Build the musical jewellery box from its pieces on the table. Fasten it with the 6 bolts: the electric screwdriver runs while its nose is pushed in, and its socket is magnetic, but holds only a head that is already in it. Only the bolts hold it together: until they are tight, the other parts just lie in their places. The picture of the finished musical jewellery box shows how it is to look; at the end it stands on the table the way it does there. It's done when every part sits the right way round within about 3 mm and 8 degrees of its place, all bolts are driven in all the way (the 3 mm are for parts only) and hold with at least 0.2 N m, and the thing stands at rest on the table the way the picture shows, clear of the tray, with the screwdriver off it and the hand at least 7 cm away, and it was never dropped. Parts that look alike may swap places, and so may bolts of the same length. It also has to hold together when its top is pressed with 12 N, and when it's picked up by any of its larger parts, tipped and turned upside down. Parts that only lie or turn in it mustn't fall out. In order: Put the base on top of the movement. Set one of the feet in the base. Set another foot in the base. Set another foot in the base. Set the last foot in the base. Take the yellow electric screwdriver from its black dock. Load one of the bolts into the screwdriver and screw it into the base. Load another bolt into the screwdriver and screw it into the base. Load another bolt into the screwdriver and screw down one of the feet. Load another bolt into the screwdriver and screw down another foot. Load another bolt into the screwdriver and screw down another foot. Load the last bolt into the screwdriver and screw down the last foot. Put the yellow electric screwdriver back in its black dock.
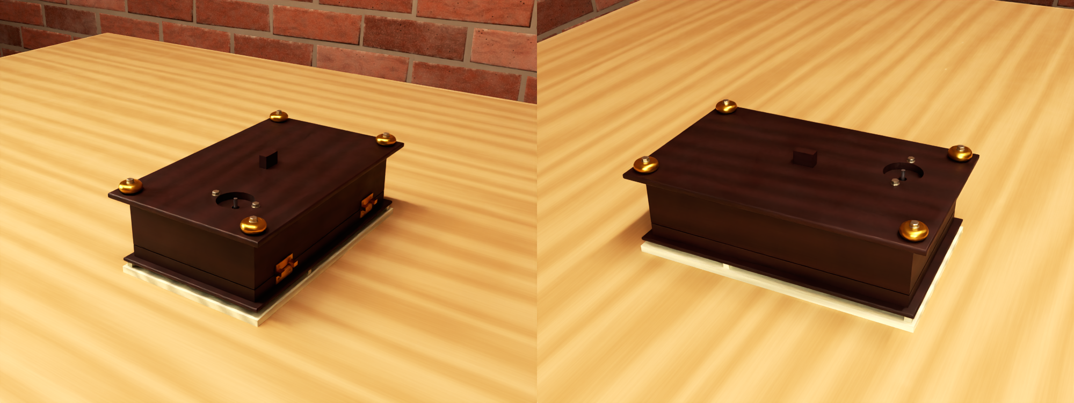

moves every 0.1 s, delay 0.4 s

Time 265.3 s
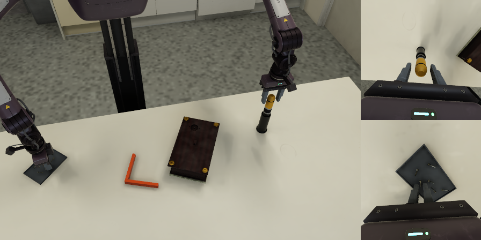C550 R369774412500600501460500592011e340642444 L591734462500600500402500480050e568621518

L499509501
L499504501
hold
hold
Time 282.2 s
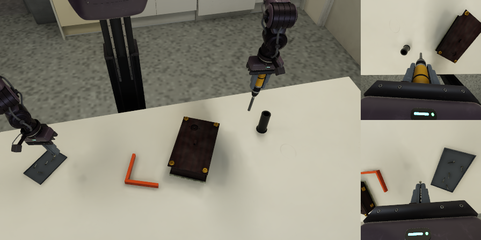C550 R385750413532595497406532510002e327627450 L566703452491600501401491487030e568615522

R518498504490479493500 L450499484499506507500
R520496501488479493500 L450497482499506507500
R519499503487480494500 L451500484500506508500
R519498503487480494500 L452499483499506508500e492501472
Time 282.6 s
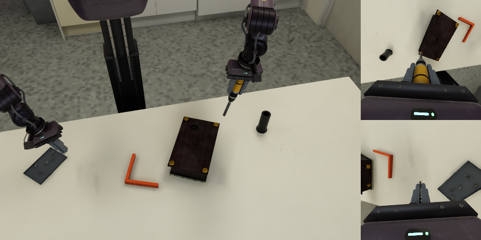C550 R394748414543590496413541473002e326628452 L544703443480598503402480496030e567615512

R519498503487480493500 L452500483498506507500
R519497502486481493500e503509499 L451500484498505507500
R519497502485482494500 L451500483498505508500
R519499503485482494500 L452503483498506508500
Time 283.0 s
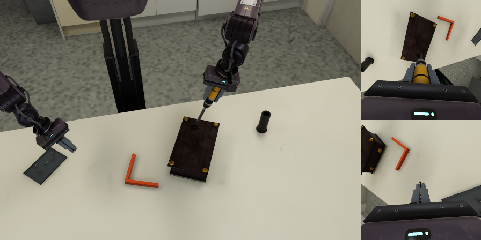C550 R403747415553585495431540440002e328630450 L522703435469595504405469506030e564615500

R519500502484482494500 L452504483498506508500
R519501502483482494500 L452504484498505508500
R521501503483483494500 L452505484497505508500
R522501502484484495500 L452506484497505507500
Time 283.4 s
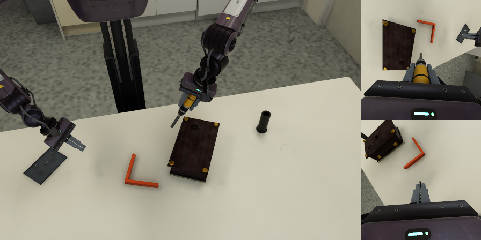C550 R412747415563577494456529415002e329633450 L500703426459591505410459515030e559617488

R524504502487488496500 L452508485498504507500
R523507501491492497500 L453510487498504506500
R518508500495496498500 L458515490498503504500
R514507499 L465518493498501503500
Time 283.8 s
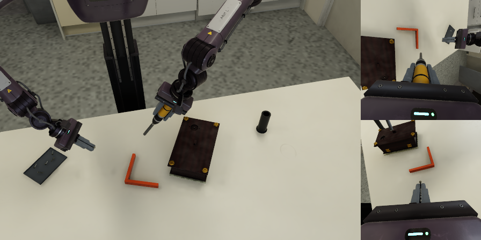C550 R421748416571570493482508402002e333637447 L478707419449586506417449524030e551623476

R510506501 L476517498
R507504501 L488513501
R504502502 L496506502500500500500
R502500501
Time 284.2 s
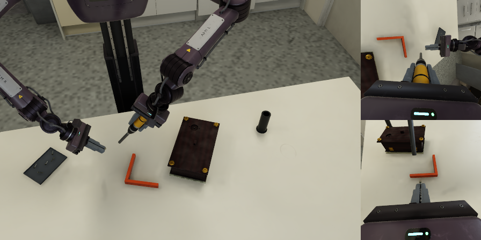C550 R429751415574567492490500401002e339642444 L459713413443582506422444529030e540630466

hold
R500499501
hold
hold
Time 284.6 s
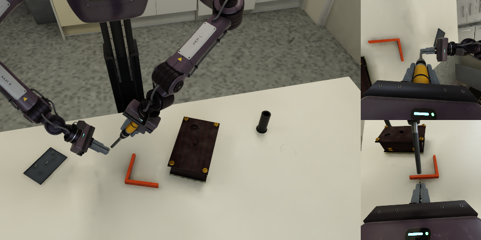C550 R431753415574567492490500401002e341643443 L455717413443582506422444529030e537632465

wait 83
L500499501
L499501501
L497504502
L496505502
L496505502
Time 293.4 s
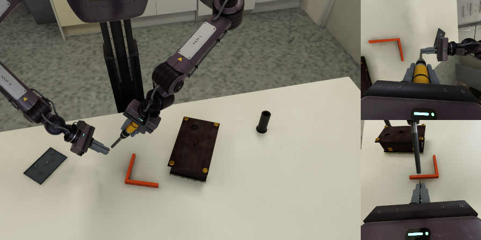C550 R431753415574567492490500401002e341643443 L455717413443582506422444529030e537632465

L497505502
L497504502
L498502501
L499501501
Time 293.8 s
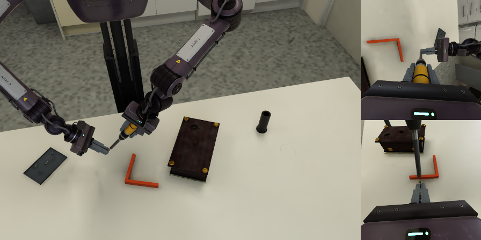C550 R431753415574567492490500401002e341643443 L453720413443582506422444529030e536634464

L499500502
L499500502
L500499501
R501498501 L500499500
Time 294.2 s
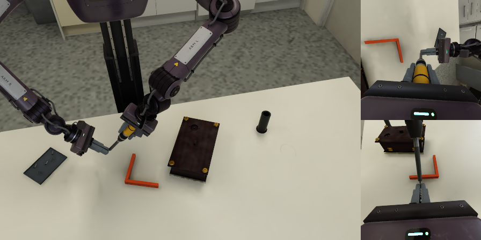C550 R431753415574567492490500401002e341643443 L452722413443582506422444529030e535635464

L501500501
L502500502
L502499503
L501499504
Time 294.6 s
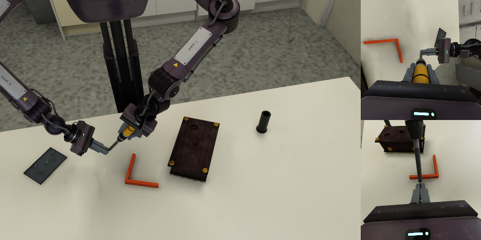C550 R431753415574567492490500401002e341643443 L452722413443582507422444529030e534635463

L500498503
L499498503
L498498501
L499499500
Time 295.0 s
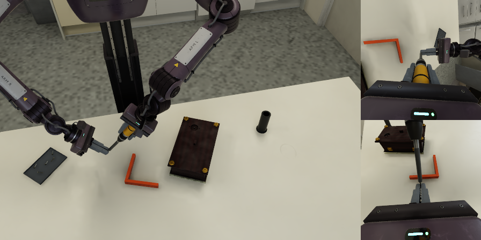C550 R431753415574567492490500401002e341643443 L452722413443582506422444529030e535635464

L500500500
L501501502
L501501503502496500500
L500500503506492499500
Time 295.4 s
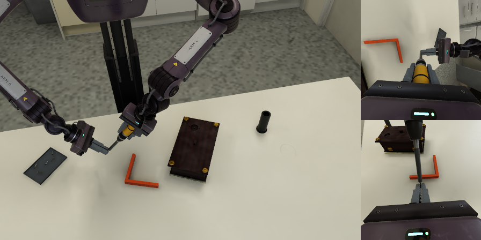C550 R431752415574567492490500401002e341643443 L452722413444582506422444529030e534635463

L500500502512484498500e495503498
L500500502517475498500
L500500502520471498500
L500501502521470497500
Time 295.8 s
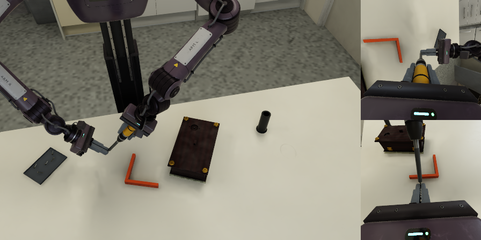C550 R431753415574567492490500401002e341643443 L452722413443582506420443521030e535636464

L500500502521470497500
L500500502521470498500
L500500502519473498500
L500500502516477498500
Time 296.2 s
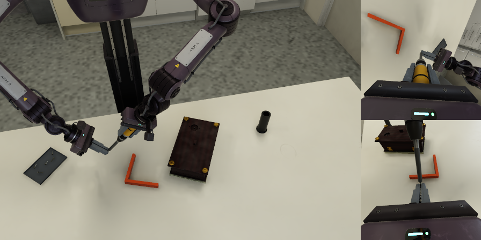C550 R431753415574567492490500401002e341643443 L452722413443582506420447471030e534639465

L500500502506492499500
L500500502496506500500
L500499502494509500500
L500499502497505500500
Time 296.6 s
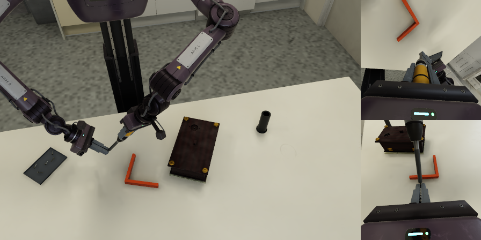C550 R431752415574567492490500401002e341643443 L452722413443582506441464428030e534643467

L501499502499502500500
hold
hold
hold
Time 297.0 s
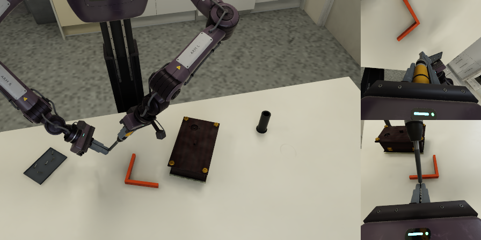C550 R431753415574567492490500401002e341643443 L451722413444582506435461435030e534643466

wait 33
R500499501500500500515
R500499501500500500509
hold
hold
hold
hold
L500498500
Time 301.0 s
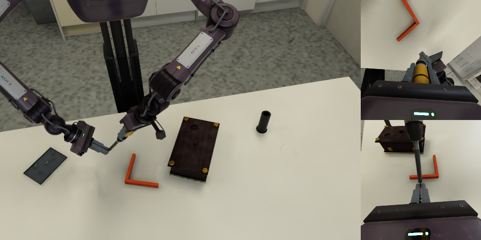C550 R431753415574567493490500401002e341643443 L451722413443582506435460435030e534643466

R497497502 L502496501
R490493503 L505493501
R481489503503503501500 L509489501
R473486502508507502500 L512485501
